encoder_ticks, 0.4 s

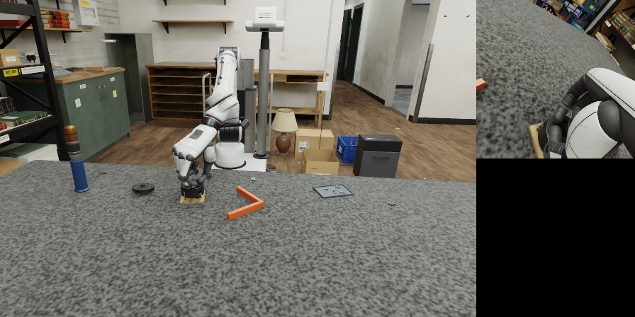R joints -6 6 105 -51 49 49, 668 -19 47, 5 -3 -100, 83 -56 6, 0, tips 24 53 154, 26 82 156, 9 61 96, -14 57 86, -30 57 77. Torso joints 233. Base. Camera 1521 212 487, -92 -11 -36, -12 99 1
1985,2117,3242,1471,2604,2609,0,24,53,154,26,82,156,9,61,96,-14,57,86,-30,57,77,233,0,0,2048

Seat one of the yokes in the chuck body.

1984,2117,3239,1473,2610,2604,0,26,62,150,28,72,152,9,62,91,-15,59,80,-30,59,72,233,0,0,2048
